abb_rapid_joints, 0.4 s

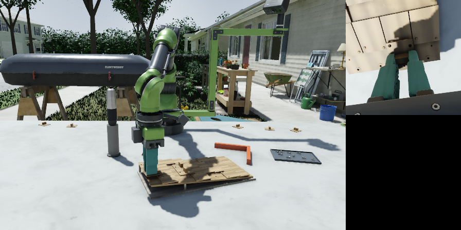R joints -3 47 -13 74 -9 71 42, 524 -38 58, 0 0 -100, 95 32 0, 17. Camera 1157 4 359, -97 2 -24, 2 100 1
MoveAbsJ [-3.5,47.1,-12.7,74.0,-8.7,70.6,41.5], vmax, fine, tool0;
g_MoveTo 17.1;

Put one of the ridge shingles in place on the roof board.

MoveAbsJ [-3.4,47.8,-12.6,74.2,-8.3,69.5,41.8], vmax, fine, tool0;
g_MoveTo 14.3;
